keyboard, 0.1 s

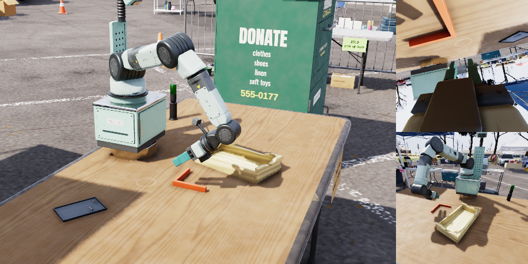R -55 663 1548, -75 60 29, -40 -5 -92, 28. Camera 770, 1 34 94, 100 -2 0

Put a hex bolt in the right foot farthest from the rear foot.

> a10 f1 s4 k1 e7 l1
